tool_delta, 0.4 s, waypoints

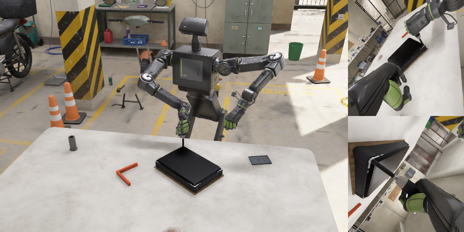R 0 974 1626, -67 11 -74, 75 8 -66, 0, tips 35 62 103, 20 36 69, 5 34 70, -9 31 65, -22 31 61. L 314 984 1667, 0 100 0, 84 0 54, 2, tips 17 -34 106, 18 -60 108, 6 -44 74, -10 -40 66, -21 -39 59. Base. Camera 1147, 0 47 88, 100 1 0

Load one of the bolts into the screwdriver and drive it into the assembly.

R505499503500500500500t500503499i500509490m501511487r500511484l502509490 L500500500500500500501t500500500i500500500m500500500r500500500l500500500 B500500500
